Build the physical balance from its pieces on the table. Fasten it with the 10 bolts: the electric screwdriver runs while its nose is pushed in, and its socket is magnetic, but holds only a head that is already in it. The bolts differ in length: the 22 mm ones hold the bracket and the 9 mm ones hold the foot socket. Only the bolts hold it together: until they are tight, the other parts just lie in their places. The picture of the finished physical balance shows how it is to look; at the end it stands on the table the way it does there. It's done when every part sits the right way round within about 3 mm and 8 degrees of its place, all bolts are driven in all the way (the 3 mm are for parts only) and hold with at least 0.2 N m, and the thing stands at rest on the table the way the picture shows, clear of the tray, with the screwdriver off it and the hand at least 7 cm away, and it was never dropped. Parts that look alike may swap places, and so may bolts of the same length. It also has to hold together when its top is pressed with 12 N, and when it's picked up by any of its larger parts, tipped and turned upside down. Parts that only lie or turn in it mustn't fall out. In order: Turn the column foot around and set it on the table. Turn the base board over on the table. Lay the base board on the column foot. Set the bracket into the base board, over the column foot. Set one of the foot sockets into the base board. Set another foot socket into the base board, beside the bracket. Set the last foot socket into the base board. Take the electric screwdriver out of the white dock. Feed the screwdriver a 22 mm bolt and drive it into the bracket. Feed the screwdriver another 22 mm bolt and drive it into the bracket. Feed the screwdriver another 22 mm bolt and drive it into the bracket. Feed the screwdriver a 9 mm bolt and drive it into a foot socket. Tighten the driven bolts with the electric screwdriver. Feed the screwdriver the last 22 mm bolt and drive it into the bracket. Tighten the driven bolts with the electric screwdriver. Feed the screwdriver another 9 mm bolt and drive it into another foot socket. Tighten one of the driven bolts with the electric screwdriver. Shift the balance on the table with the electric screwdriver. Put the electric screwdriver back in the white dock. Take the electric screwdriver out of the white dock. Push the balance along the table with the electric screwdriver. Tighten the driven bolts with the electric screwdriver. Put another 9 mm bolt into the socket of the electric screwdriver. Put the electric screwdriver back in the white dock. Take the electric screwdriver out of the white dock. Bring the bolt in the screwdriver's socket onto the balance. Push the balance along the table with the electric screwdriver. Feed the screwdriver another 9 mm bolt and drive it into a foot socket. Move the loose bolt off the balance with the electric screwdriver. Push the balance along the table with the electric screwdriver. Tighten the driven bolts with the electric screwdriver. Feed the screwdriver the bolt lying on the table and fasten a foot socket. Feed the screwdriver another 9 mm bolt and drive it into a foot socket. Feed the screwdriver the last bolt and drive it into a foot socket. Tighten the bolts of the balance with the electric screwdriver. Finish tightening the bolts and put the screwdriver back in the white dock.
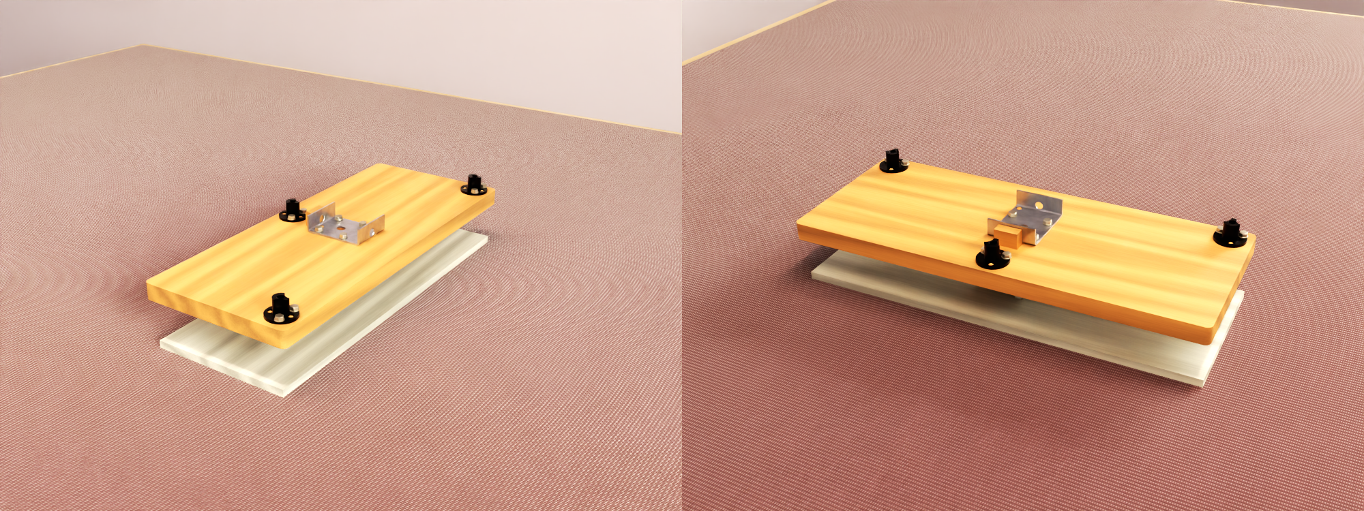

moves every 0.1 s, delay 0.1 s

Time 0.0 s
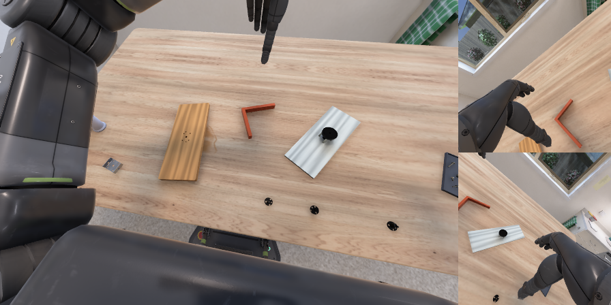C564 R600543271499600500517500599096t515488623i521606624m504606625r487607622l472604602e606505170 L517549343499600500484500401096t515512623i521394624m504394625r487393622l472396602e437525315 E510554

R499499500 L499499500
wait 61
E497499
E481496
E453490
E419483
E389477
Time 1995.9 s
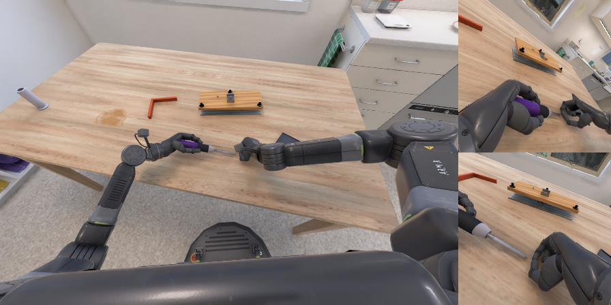C558 R510640339463593502503498600000t517540606i519551608m507544571r490541563l478540557e602569303 L468626340594533492498481402022t516474624i524437625m506436625r490457556l478458551e405620244 E497553

Rt500497500i499505500m499500502r500500502l500500502 Lt502476492
Rt500495500i499508500 Li498511497
Rm500500502r500500502l500500502
Rm500500502
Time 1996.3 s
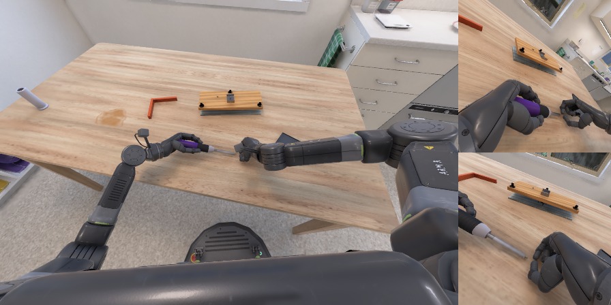C558 R510640339463593502503498600000t517536606i518557608m506544572r490541565l478540559e602569303 L468626340594533492498481402022t516474624i524436625m506436625r490457556l478458551e405620244 E497553

hold
R499499500
R498499500
R496499500
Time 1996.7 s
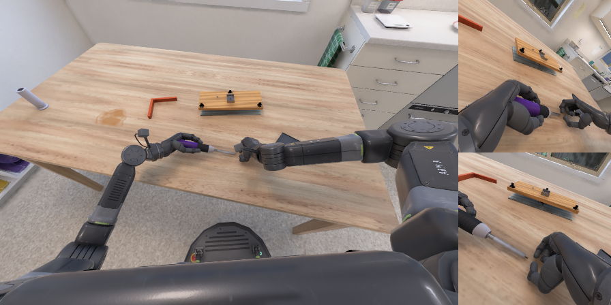C558 R510640339462593502503498600001t517535606i518559608m506543574r490540566l479539560e601569303 L468626340594533492498481402022t516474624i523436625m506436625r490457556l478458551e405620244 E497553

R494498500
R493498500
R494498499
R496499499
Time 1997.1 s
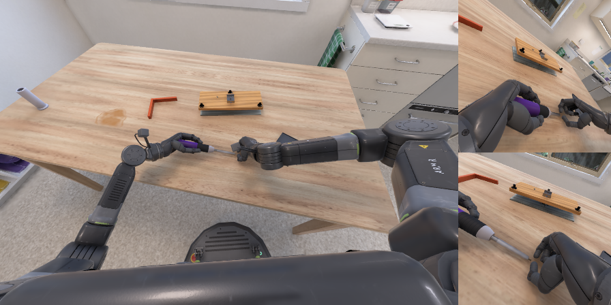C558 R508639339463593502502498600002t517535606i518559608m506544574r490540566l479539560e599570304 L468626340594533492498481402022t516474624i523436625m506436625r490457556l478458551e405620244 E497553

R496499499
R497499499
R498499499
hold
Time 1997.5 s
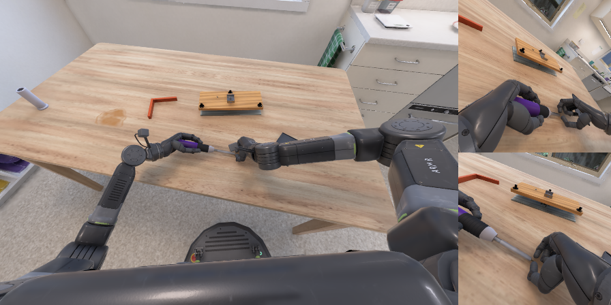C558 R506639339463593502503499600002t517535606i518559608m506544574r490540566l479539560e598570305 L468626340594533492498481402022t516474624i523436625m506436625r490457556l478458551e405620244 E497553

hold
hold
hold
hold
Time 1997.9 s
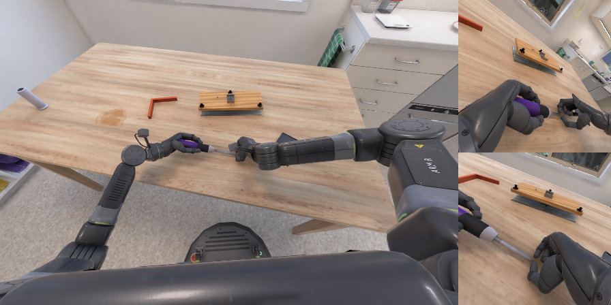C558 R506639339463593502503498600002t517535606i518559608m506544574r490540566l479539560e598570305 L468626340594533492498481402022t516474624i523436625m506436625r490457556l478458551e405620244 E497553

hold
hold
Rt500501500i500499500
Rt500505500i501495500
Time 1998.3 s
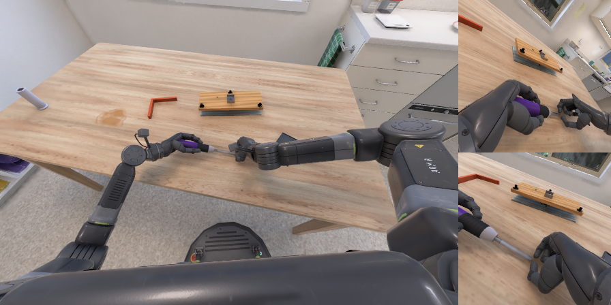C558 R506639339463593502503498600001t517535606i518559608m506544574r490540566l479540560e598570305 L468626340594533492498481402022t516474624i523436625m506436625r490457556l478458551e405620244 E497553

hold
Ri500495500 Lt501476492m500509497
Ri500496499
Rt500502500
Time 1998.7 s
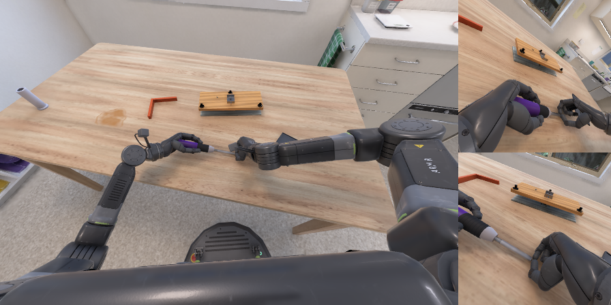C558 R506639339463593502503498600000t517539606i519553608m506543574r490540566l479539560e598570305 L468626340594533492498481402023t515474624i523436625m507436625r490457556l478458551e405620244 E497553

Rt500503500
Rt500500499
Rt501502498i501496498m500500499r500500499l500500499
Rt501505496i501494496m500500497r500500497l500500497 Lt502476492
